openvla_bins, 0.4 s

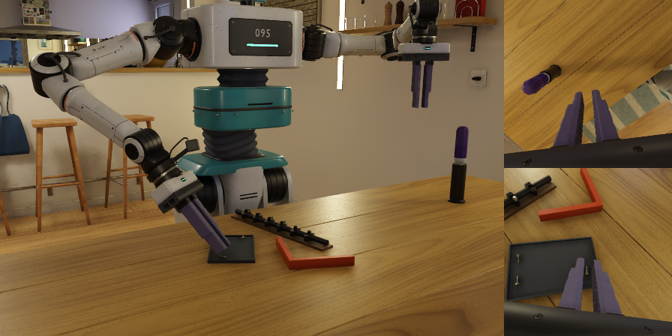R -64 157 955, 62 78 -3, -27 17 -95, 13. L 480 -184 1335, 0 98 20, -100 1 -2, 15. Base. Camera 379, 0 -98 -20

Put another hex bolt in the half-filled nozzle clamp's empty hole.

128 128 129 132 129 128 26 128 128 128 128 128 128 30 128 128 128
